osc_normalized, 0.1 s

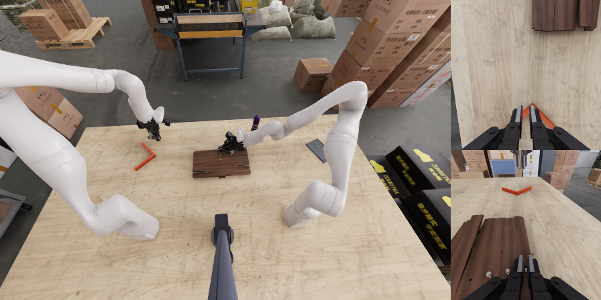R 440 -25 51, 12 82 -56, 99 -14 0, 6. L 470 304 151, 0 0 -100, -100 0 0, 11. Camera -89 -5 814, 56 -4 -83, -7 -100 0

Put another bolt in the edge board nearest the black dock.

[-0.001, -0.016, -0.009, 0.069, 0.001, 0.010, 1.00, 0.000, 0.000, 0.000, 0.000, 0.000, 0.000, 0.75]
